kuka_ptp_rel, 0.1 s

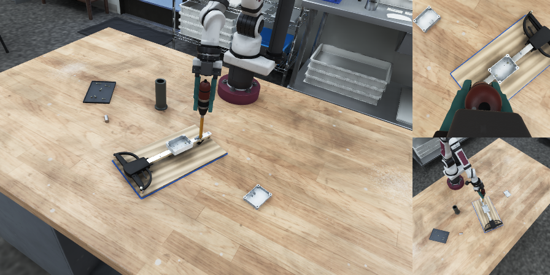R joints 0 11 129 16 27 -52, 367 35 918, 32 15 -93, 42 -91 0, 32. Camera 1030 378 1448, -68 -33 -66, -50 86 8

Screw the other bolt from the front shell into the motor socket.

PTP_REL {A1 0.01, A2 -0.11, A3 -0.06, A4 -0.20, A5 0.19, A6 0.10}
GRIP(0.1)
